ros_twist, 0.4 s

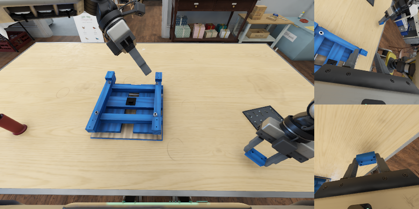R 227 -322 51, -19 23 -95, -71 -71 -3, 50. L 419 34 238, -37 -57 -73, -83 -14 54, 48. Base. Head 0 52. Camera 115 0 458, 61 0 -79, 0 -100 0

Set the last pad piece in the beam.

right_twist: {linear: {x: 0.070, y: 0.129, z: 0.088}, angular: {x: 0.70, y: 0.09, z: 0.17}}
right_gripper: {position: 0.040}
left_twist: {linear: {x: 0.000, y: 0.000, z: 0.000}, angular: {x: 0.00, y: 0.00, z: 0.00}}
left_gripper: {position: 0.048}
cmd_vel: {linear: {x: 0.000, y: 0.000}, angular: {z: 0.000}}
head: {pan: 0.00, tilt: 0.00}
